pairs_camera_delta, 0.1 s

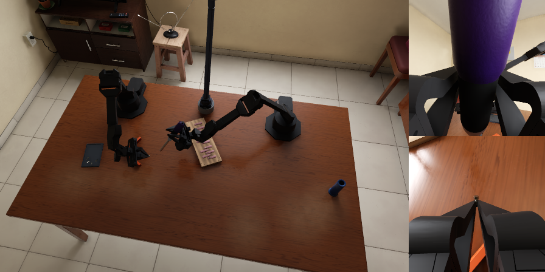R -304 107 1524, 62 29 73, 12 89 -45, 2. L -173 -16 1395, -79 -11 -61, -30 -80 53, 29. Camera 1395, -1 -55 -83

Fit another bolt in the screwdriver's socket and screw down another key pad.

R: position x=+33 y=-6 z=-3 rotation rx=-3.4 ry=+0.1 rz=-9.4 grip=-2 | L: position x=-1 y=+0 z=+1 rotation rx=+0.0 ry=-0.1 rz=+0.1 grip=-10
